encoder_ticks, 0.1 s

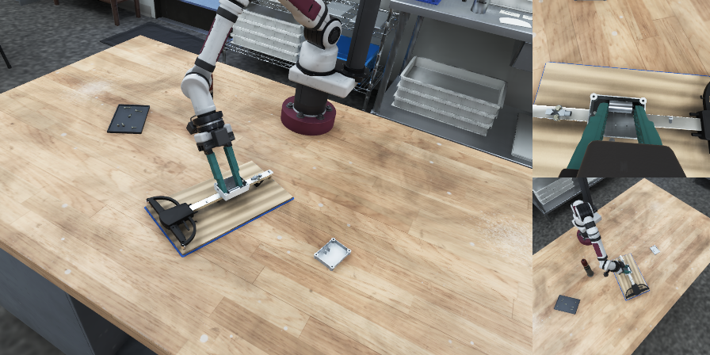R joints 19 47 102 42 52 -146, 439 -1 809, 21 53 -82, 93 -37 0, 32. Camera 1030 378 1448, -68 -33 -66, -50 86 8
2260,2582,3209,2521,2636,392,32

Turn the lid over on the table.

2261,2577,3212,2520,2637,392,43
